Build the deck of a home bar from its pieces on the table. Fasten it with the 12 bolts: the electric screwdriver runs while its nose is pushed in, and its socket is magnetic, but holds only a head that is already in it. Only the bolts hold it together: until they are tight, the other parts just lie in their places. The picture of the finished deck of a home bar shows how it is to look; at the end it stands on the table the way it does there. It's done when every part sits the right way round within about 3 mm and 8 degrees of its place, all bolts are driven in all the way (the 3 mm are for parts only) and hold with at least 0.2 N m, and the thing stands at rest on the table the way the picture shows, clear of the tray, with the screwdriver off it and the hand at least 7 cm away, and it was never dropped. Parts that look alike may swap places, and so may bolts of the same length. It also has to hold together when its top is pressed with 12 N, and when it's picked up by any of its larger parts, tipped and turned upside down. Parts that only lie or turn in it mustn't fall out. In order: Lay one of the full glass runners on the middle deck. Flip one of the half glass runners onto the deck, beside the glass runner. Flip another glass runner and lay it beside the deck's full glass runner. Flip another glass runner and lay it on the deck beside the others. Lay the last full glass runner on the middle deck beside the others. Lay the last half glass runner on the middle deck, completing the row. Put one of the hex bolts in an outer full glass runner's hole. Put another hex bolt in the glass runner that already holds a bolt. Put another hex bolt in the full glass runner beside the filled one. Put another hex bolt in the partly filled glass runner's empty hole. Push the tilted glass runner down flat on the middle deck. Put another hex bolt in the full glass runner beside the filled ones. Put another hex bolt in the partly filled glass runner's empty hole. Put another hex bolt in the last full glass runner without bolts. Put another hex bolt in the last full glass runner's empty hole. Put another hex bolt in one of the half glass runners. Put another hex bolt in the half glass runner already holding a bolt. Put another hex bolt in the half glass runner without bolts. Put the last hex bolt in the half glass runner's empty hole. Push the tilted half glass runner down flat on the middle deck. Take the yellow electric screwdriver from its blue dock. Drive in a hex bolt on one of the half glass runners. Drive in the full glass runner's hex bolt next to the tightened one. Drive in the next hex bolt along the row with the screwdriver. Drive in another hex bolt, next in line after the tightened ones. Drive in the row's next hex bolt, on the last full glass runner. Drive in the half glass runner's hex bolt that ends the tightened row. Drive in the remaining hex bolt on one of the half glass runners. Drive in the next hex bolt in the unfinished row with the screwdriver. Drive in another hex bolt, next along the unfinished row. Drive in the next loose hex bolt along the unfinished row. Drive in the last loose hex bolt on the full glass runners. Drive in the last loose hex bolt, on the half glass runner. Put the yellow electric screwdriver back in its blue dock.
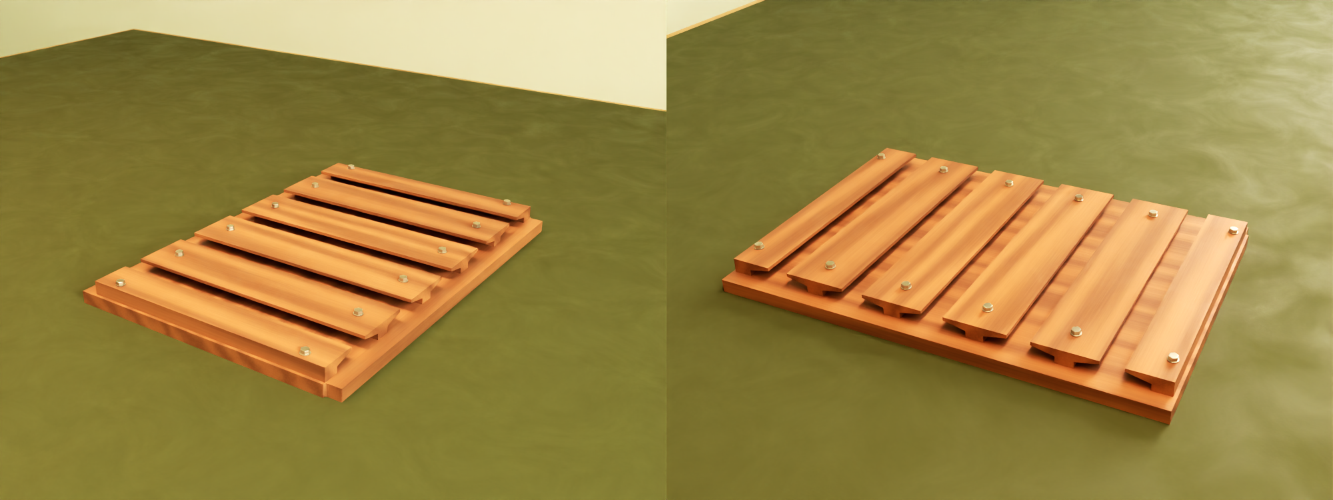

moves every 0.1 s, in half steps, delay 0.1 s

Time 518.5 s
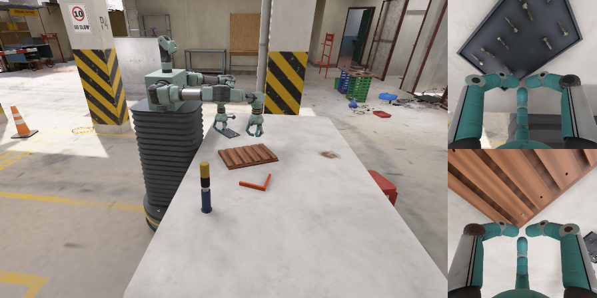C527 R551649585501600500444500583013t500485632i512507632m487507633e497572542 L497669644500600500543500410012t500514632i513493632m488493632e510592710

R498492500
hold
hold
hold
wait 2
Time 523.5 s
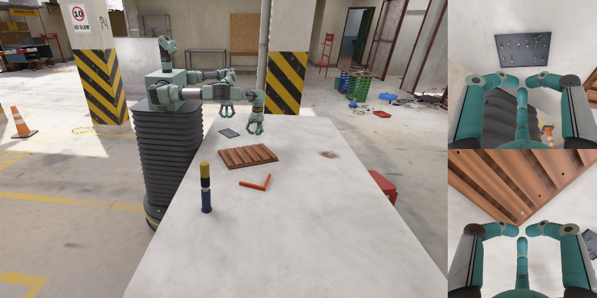C527 R551647585500600500444500583013t500485632i512507632m487507633e497571543 L507640643500600500589500454012t500514632i513493632m488493632e510578712

hold
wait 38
L498502498500508500500
L496508496500520500500
L496520494500542500500
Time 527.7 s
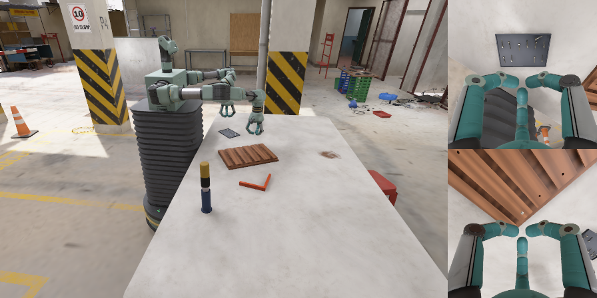C527 R551647585500600500444500583013t500485632i512507632m487507633e497571543 L507639643500600500590500456012t500514632i513493632m488493632e510578712

L494532490498566500500
L492546488498590500500
L490558488498610500500
L489564486500622498500
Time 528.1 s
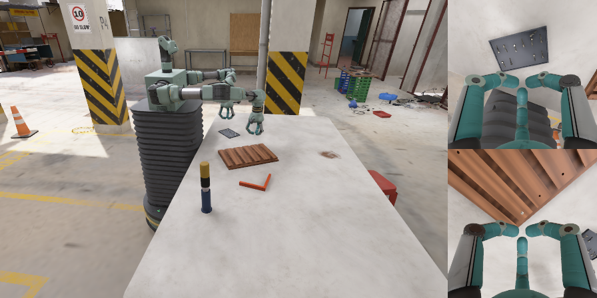C527 R551647585500600500444500583013t500485632i512507632m487507633e497571543 L507644641499600500574500432012t500514632i513493632m488493632e510579711

L489568486500626498500
L491566486500618498500
L490564488500604500500
L492560492500578500500
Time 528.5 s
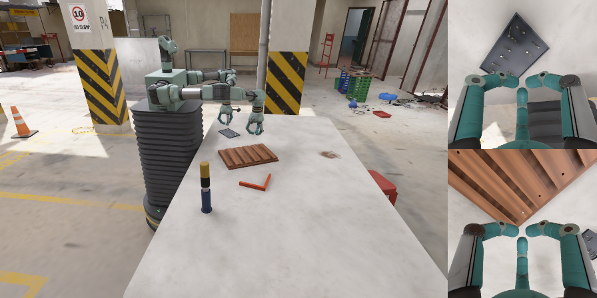C527 R551647585500600500444500583013t500485632i512507632m487507633e497571543 L505654639500600500519500402012t500514632i513493632m488493632e512580707

L492556494498556500500
L494550498498532500500
L496544498
L500534498500506500500
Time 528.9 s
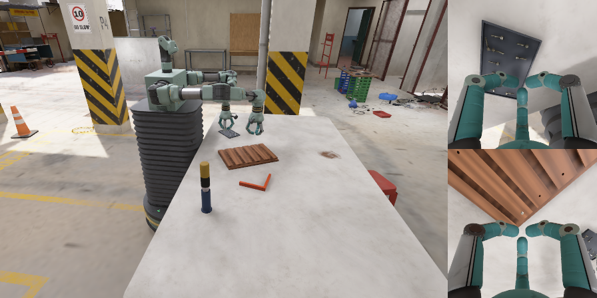C527 R551647585500600500444500583013t500485632i512507632m487507633e497571543 L504663638500600500483500401012t500514632i513493632m488493632e512584705

L500524498
L500514498
hold
hold
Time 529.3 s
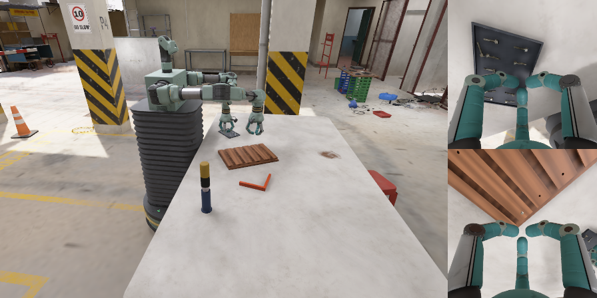C527 R551647585500600500444500583013t500485632i512507632m487507633e497571543 L505668638500600500481500402012t500514632i513493632m488493632e512587704

hold
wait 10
L504498498
L518500493500498500500
L533502487
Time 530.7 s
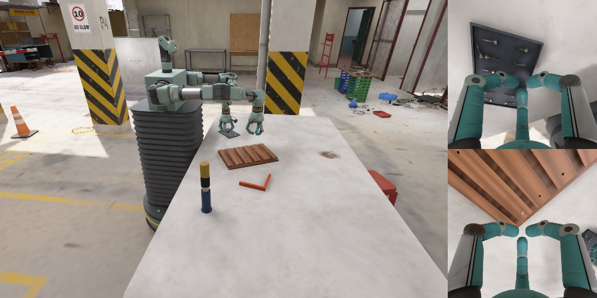C527 R551647585500600500444500583013t500485632i512507632m487507633e497571543 L505668638500600500481500402012t500514632i513493632m488493632e512587704

L541504484500496500500
L537506485
L524510491
L512512496
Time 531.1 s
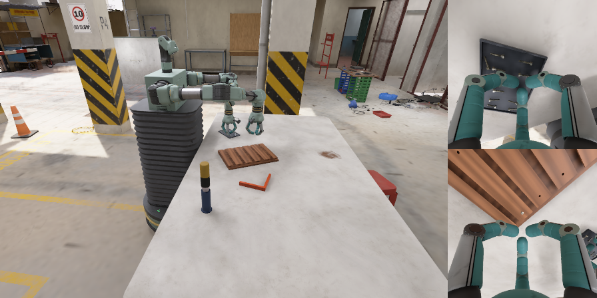C527 R551647585500600500444500583013t500485632i512507632m487507633e497571543 L510669636500600500482500402012t500514632i513493632m488493632e513587702

L504512498
L500510500
L500508500
Li499501500m501501500
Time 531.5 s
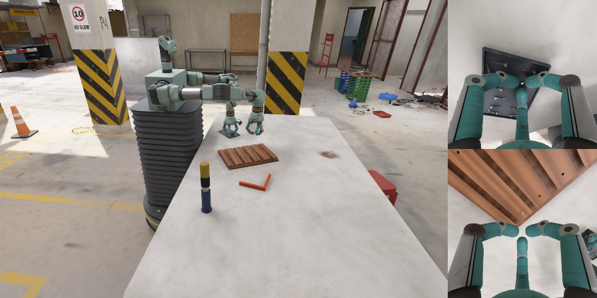C527 R551647585500600500444500583013t500485632i512507632m487507633e497571543 L512671635499600500483499402012t500514632i513493632m488493632e513589701

L498502500500496498500t500497499i496502498m504502498
Lt500496498i495503497m505503497
L496498500500500500500t500496498i495503497
Lt500497499m503502498
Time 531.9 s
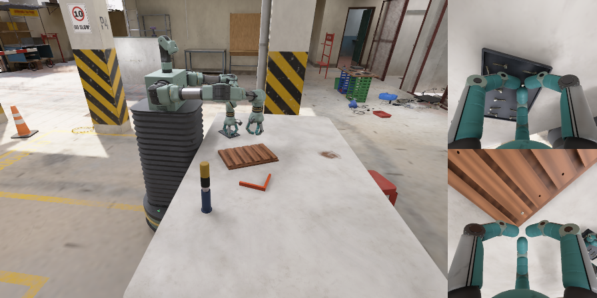C527 R551647585500600500444500583013t500485632i512507632m487507633e497571543 L512672635500600500484500401006t500512631i510494631m491495631e513589701

L498498500500500500500i498501499m503502499
Li499501500m502501500
L498498500t500498500i498501500m503502499
L498496498500502500500t500498499
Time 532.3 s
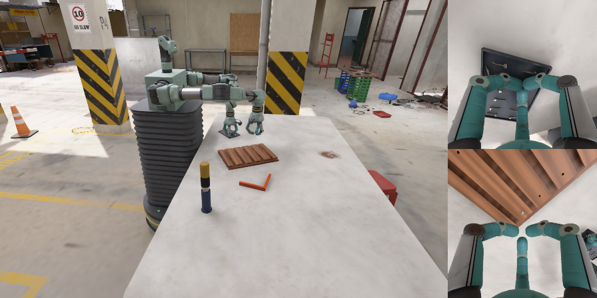C527 R551647585500600500444500583013t500485632i512507632m487507633e497571543 L512672635500600499483499401002t500510631i507496630m493496630e513589701

L498492498i497501499m503502498
L498486498t500498499
L498478500
L498476500
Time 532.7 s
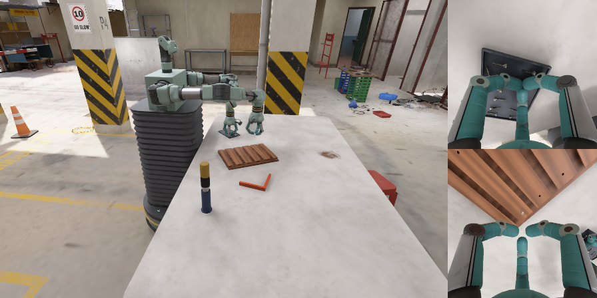C527 R551647585500600500444500583013t500485632i512507632m487507633e497571543 L512672635500600500483499401002t500510631i507496630m493496631e513589701

hold
hold
hold
hold
